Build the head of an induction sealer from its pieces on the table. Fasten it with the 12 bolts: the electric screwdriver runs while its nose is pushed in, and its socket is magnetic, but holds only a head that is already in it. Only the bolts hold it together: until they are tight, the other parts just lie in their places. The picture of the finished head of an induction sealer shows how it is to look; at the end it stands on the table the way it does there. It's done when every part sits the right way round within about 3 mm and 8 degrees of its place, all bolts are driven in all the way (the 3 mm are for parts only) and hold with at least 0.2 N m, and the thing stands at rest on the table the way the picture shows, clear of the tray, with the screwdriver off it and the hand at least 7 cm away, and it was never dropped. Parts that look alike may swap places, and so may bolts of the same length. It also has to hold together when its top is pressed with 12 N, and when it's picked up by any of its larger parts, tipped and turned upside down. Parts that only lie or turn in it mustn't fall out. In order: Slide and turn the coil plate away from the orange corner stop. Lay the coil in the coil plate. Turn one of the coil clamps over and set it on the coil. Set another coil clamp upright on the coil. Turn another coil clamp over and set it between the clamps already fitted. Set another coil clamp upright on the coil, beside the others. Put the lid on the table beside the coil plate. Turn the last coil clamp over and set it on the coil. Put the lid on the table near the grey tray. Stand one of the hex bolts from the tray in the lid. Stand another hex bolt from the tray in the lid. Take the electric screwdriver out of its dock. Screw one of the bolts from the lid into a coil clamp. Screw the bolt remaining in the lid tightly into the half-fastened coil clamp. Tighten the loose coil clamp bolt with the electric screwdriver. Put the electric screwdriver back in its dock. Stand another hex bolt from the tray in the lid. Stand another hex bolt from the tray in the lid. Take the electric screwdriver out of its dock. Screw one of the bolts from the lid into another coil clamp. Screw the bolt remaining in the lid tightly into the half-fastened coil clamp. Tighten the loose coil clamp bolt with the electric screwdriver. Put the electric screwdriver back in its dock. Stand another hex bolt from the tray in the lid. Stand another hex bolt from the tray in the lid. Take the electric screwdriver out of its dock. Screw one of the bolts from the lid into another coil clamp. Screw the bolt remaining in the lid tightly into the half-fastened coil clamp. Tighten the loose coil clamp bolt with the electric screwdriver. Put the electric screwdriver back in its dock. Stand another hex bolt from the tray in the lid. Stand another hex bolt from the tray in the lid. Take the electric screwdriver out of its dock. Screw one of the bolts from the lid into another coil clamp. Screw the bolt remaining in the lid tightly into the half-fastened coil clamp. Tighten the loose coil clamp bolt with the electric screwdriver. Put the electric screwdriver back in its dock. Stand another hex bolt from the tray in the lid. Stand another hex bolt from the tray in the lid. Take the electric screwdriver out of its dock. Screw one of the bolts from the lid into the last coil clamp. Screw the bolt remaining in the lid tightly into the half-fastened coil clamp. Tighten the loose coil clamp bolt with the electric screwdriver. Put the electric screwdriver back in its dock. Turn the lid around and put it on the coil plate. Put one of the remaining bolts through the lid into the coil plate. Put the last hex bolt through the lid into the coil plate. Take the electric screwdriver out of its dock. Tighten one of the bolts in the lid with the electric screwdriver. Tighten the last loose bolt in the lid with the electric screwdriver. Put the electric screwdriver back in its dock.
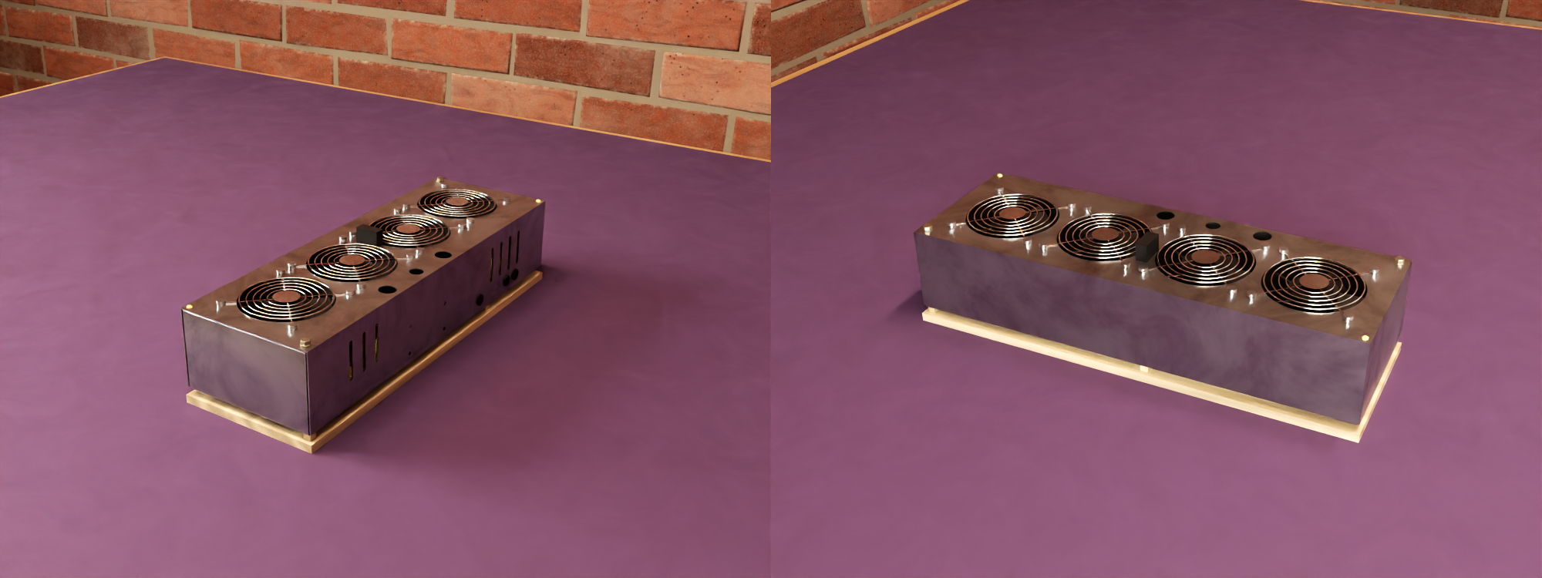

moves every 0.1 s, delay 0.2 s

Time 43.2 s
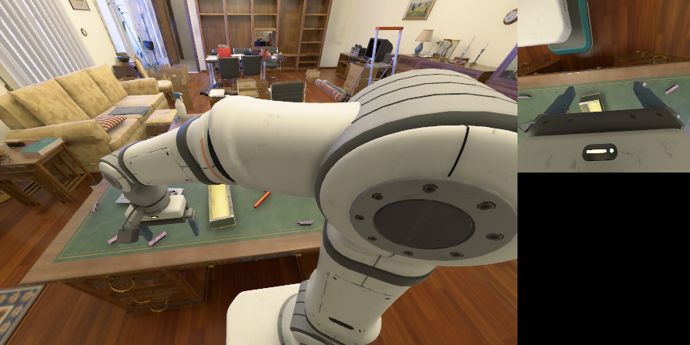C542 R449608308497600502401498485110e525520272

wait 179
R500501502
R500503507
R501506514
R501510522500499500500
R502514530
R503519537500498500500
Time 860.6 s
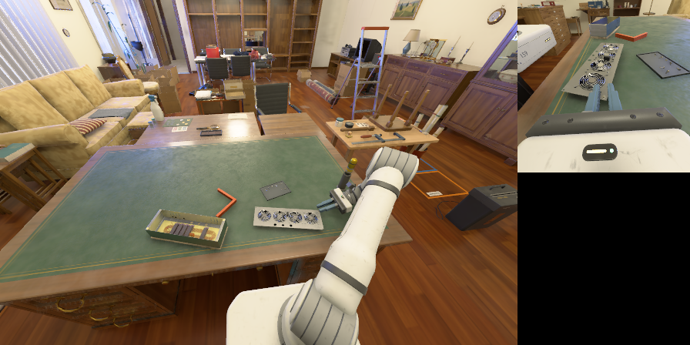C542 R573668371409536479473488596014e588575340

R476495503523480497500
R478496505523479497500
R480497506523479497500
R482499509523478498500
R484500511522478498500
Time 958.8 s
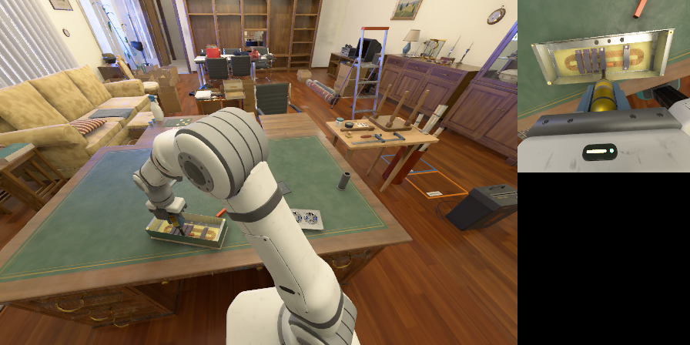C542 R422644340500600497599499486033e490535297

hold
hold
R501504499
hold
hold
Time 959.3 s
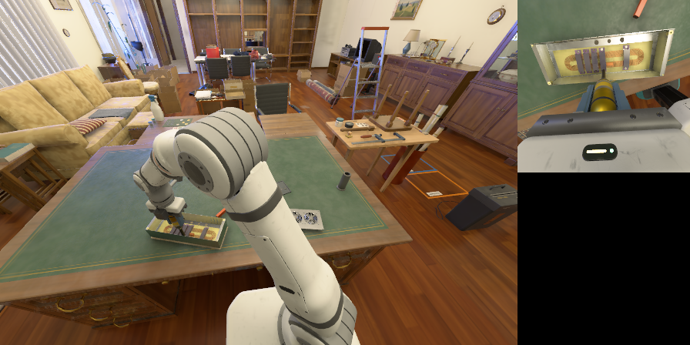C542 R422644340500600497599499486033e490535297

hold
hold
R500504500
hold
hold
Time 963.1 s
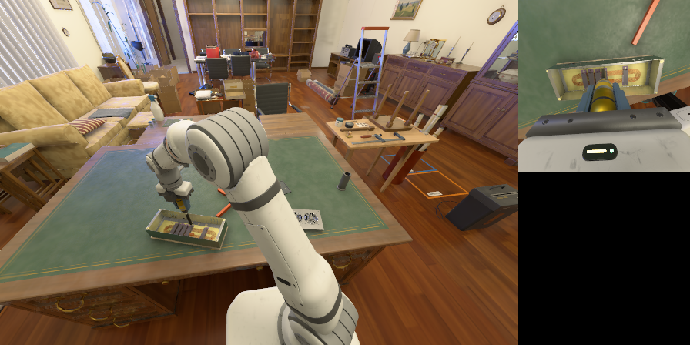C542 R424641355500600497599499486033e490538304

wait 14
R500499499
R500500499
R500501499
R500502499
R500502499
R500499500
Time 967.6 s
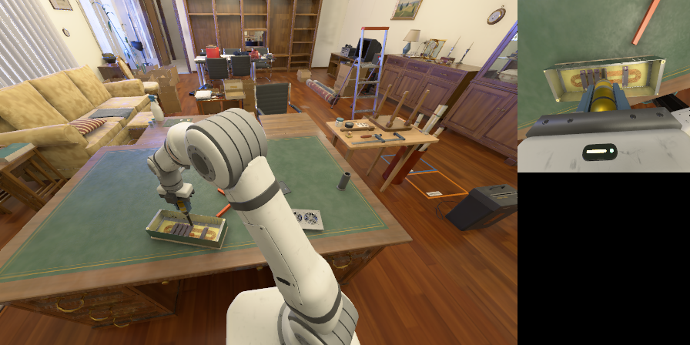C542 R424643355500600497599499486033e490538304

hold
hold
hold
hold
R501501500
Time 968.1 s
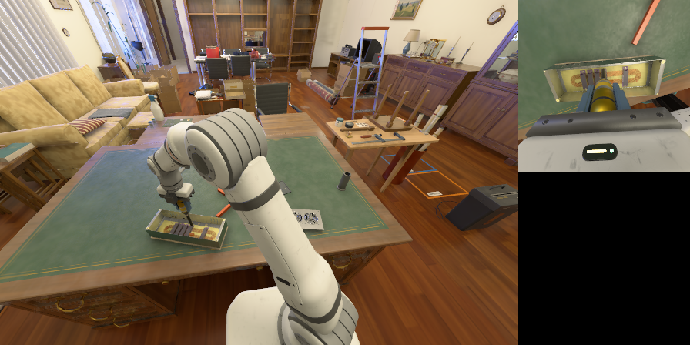C542 R425643355500600497599499486033e490538304

R501504499
R501506499
hold
R500503500
hold
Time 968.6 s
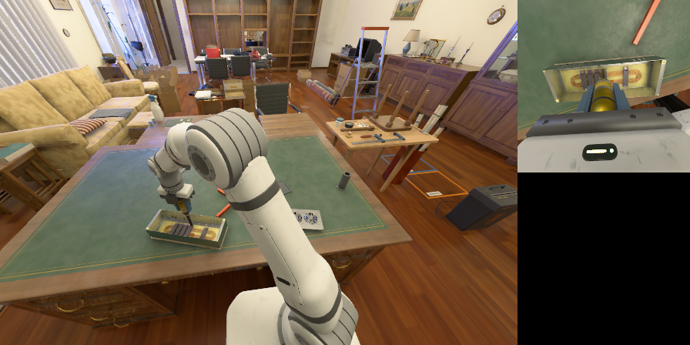C542 R425643355500600497599500486033e490538304

hold
R501503500
R501504500
hold
hold
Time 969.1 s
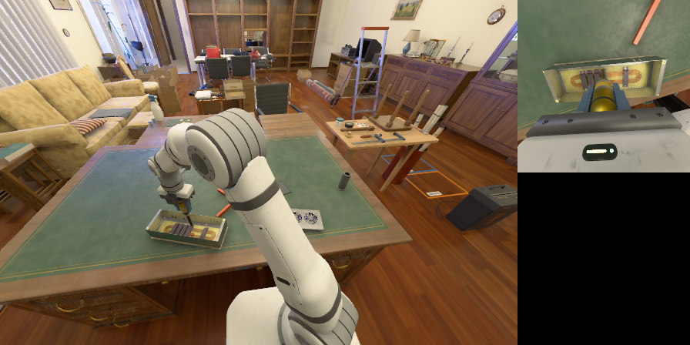C542 R425644355500600497599500486033e490538304

R500503499
hold
R500504500
hold
hold
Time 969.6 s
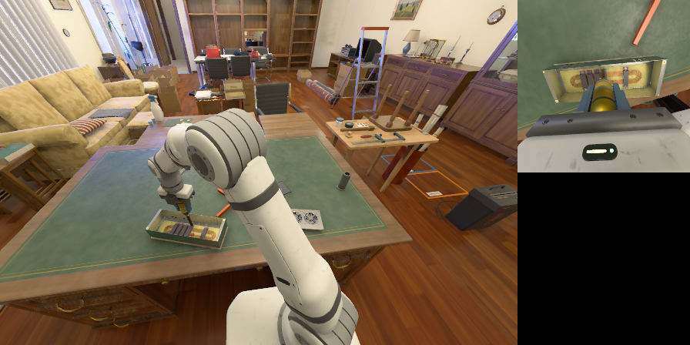C542 R424644355500600497599500486033e489538304

hold
hold
hold
R501504499
hold
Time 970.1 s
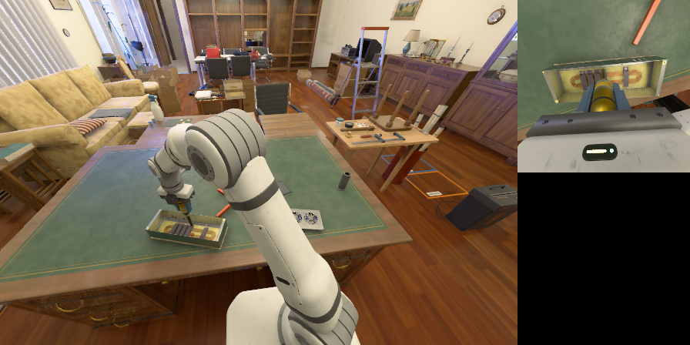C542 R424644355500600497599500486033e489538305

hold
hold
hold
hold
hold
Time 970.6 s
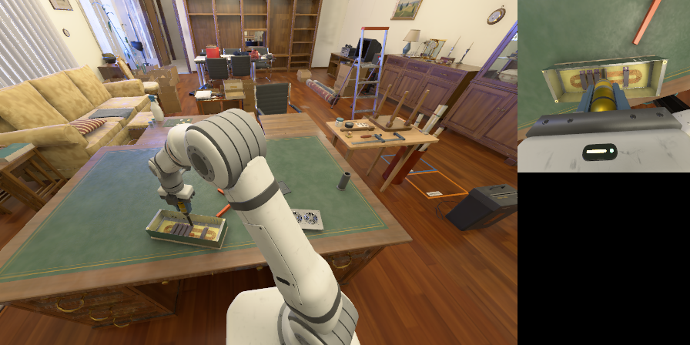C542 R424644355500600497599500486033e489538304

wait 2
R500502500
R501500500
R501499500
R500498500
R500498500
R500496500
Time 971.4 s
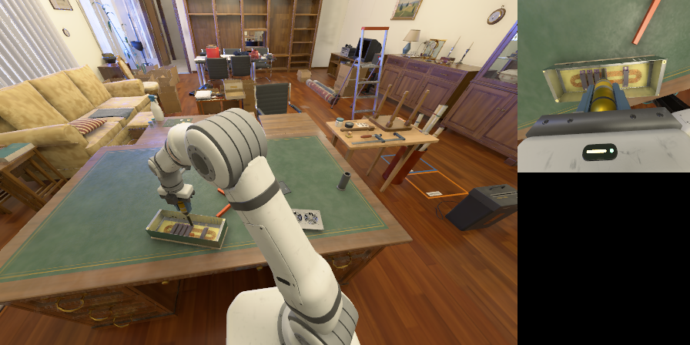C542 R425643355500600497599500486033e490538304

hold
R500495500
hold
R500499500
hold
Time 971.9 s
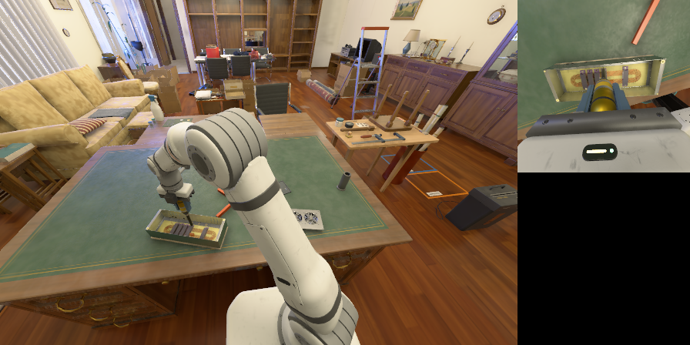C542 R424642355500600497599499486033e490538304

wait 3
R500498500
R500495499
R500489499
R500484500
R501480500
R502476500500501500500
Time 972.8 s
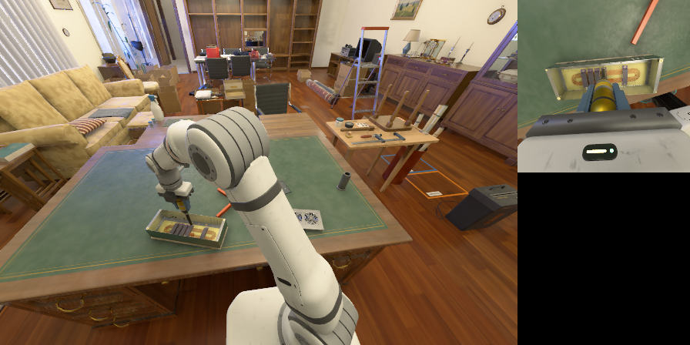C542 R424640354500600497599499486033e491537303

R506475502500503500500
R514479505500507500500
R524485508500512500500
R534489511500517500500
R542492514500520500500
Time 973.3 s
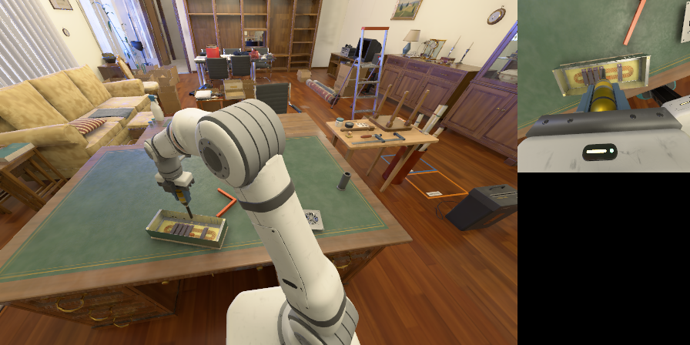C542 R431628357500600497597499476033e498533300

R546495515500523500500
R548495515500524500500
R549494515500525499500
R549494515500525499500
R548495515500525499500
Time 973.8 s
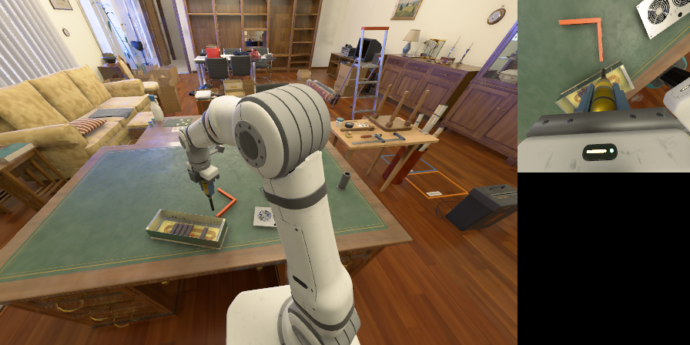C542 R453625365498600497581500442033e508528299

R549494516500524500500
R549495517500524500500
R550495518500525499500
R550496517500525499500
R551495516500525499500
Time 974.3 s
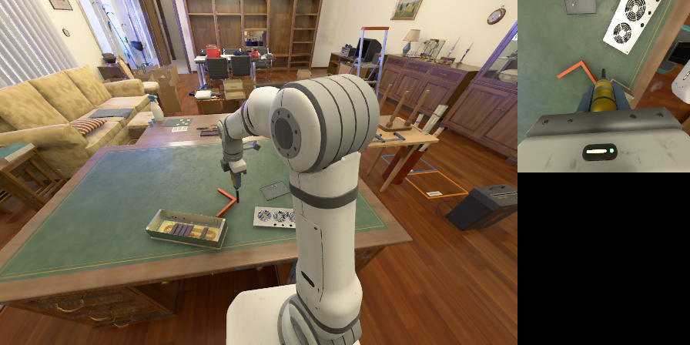C542 R481623375496600497546499411033e519525298

R551495516501524499500
R550496517501524500500
R549496516500525500500
R549496515500525499500
R548496514500524499500
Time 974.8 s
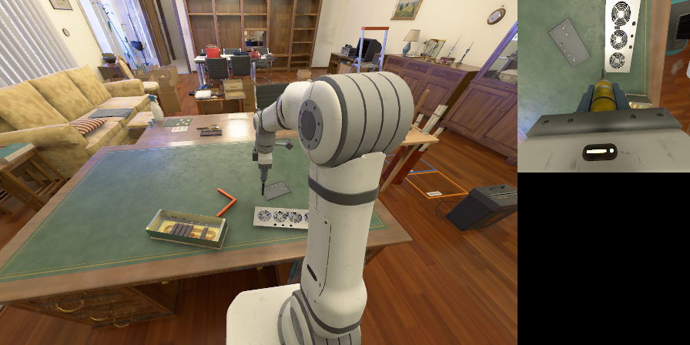C542 R512621385495600499496499400033e529525299

R547496515500524500500
R548495516500525500500
R549495516500525499500
R549494516500525499500
R549494517500524500500
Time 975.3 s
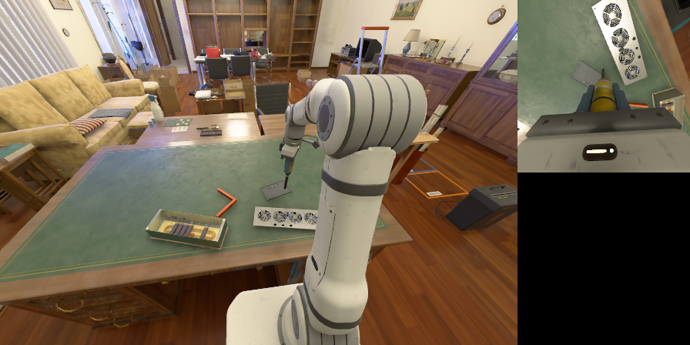C542 R540619393495600501451499413033e536526304

R549495517500524500500
R548496517500525499500
R547496516500525499500
R548497516500524500500
R549498515500524500500
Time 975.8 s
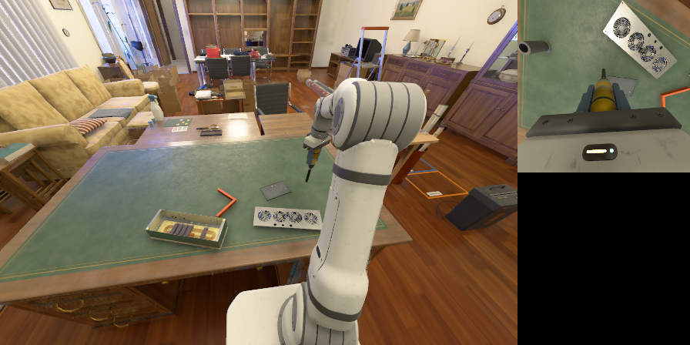C542 R565617401496600502420498440033e544530311

R549497515500525499500
R548495515500525499500
R548495516501524500500
R549495515501524500500
R548495514500523500500
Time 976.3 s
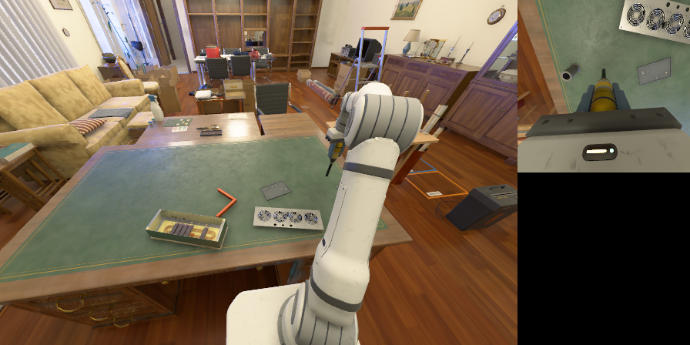C542 R591615408497600503402498483033e555537321

R544495513500522499500
R538496512500519499500
R532497511500516500500
R525498508500512500500
R516499505500508500500
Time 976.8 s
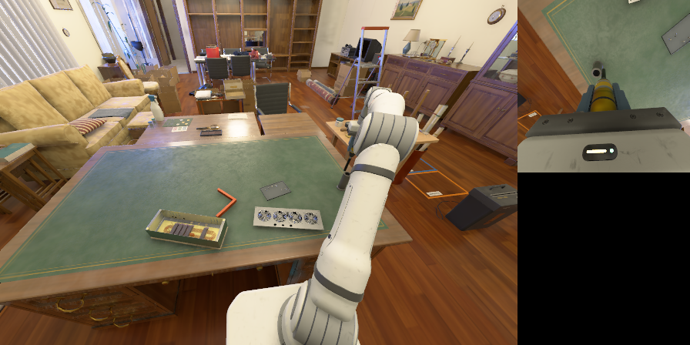C542 R616613415498600504403497525033e570552333

R509498502501505499500
hold
R500499500500500500500
hold
hold
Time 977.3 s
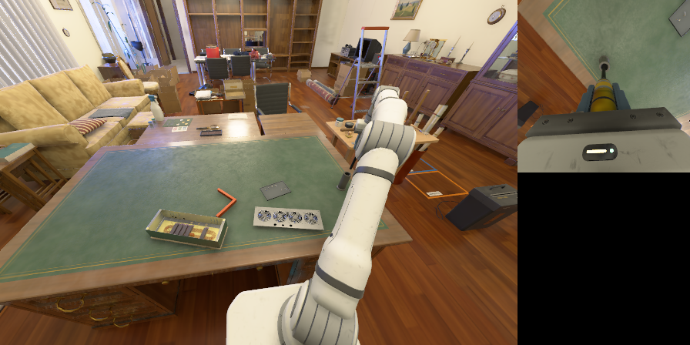C542 R621613416499600505406498533033e573556335

hold
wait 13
R500501499
R500504500
R500508500
R500514501
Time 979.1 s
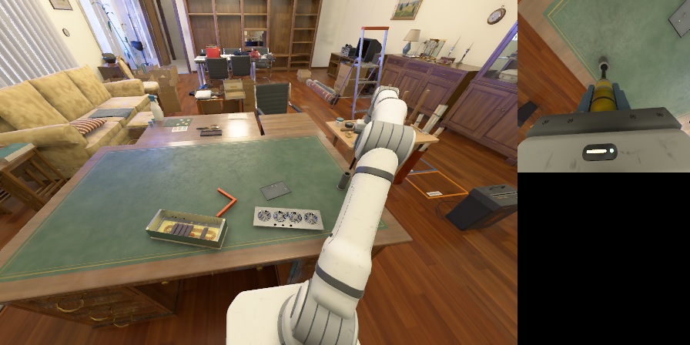C542 R621614416499600504406498533033e573556335

R500519500
R499523500
R499526500
R499528501
R499530500
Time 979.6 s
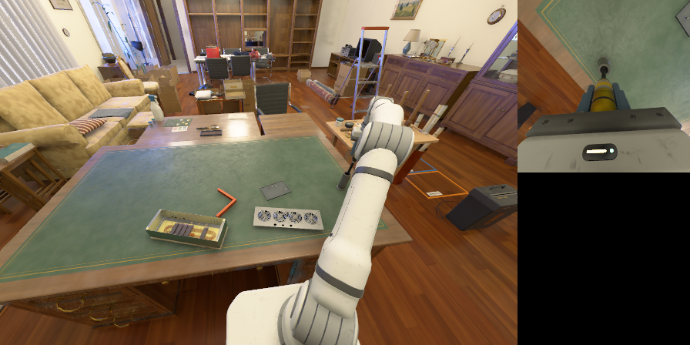C542 R621625417499600504406498533033e573557336

R499531499
R500529499
R501525500
R501519500
R500512499
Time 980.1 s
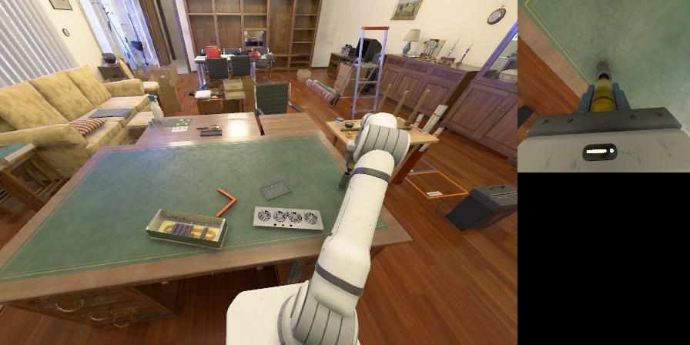C542 R621641417499600504406498533033e574560338

R499507499
R500504499
R500503499500500500522
hold
hold
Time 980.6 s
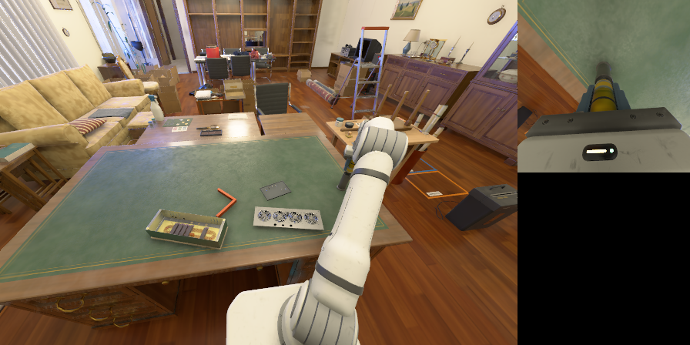C542 R621646417499600505406498533033e575562339

hold
R500500500
hold
hold
hold
hold
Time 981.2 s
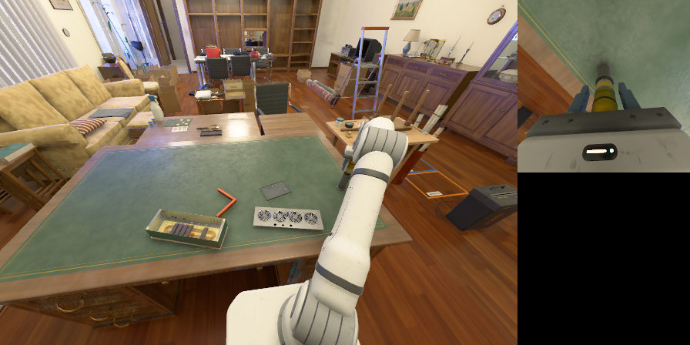C542 R621647416499600504406498533055e575562339

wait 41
R500499500
R500496500
R500491500
R500485500
R500480500
R500476500
R499474500
